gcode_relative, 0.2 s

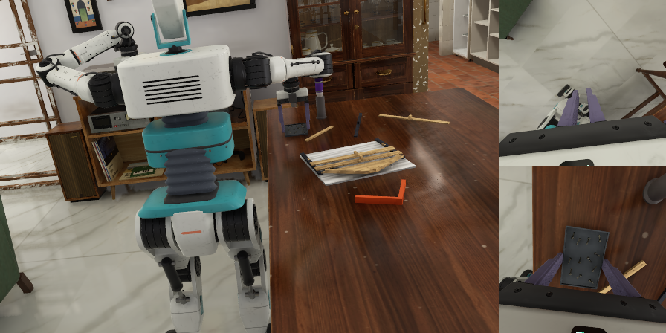R 550 -354 20, 0 -1 -100, 1 -100 1, 96. L 377 240 265, 0 0 -100, 82 -58 0, 20. Base. Camera -1437 -325 663, 92 9 -37, 4 -99 -13

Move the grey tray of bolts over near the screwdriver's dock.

T1 G91 G1 X-0.5 Y0.5 Z-2.2 A0.0 B0.0 C0.0 S85.7
